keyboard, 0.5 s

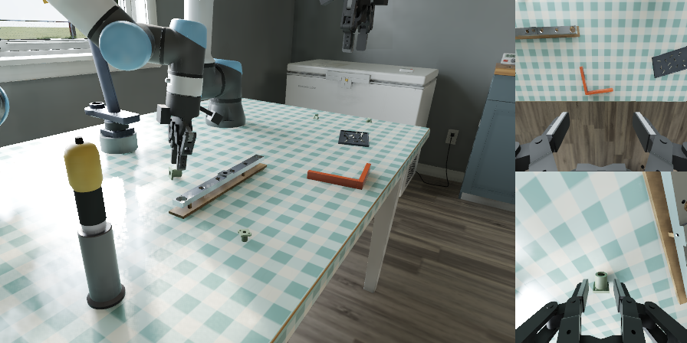R -176 292 763, -12 99 -6, 50 1 -87, 37. L 220 36 825, 0 100 0, 54 0 84, 85. Camera 342, 1 39 92, 100 -3 0

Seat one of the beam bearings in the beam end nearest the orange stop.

R> d1 f17 w1
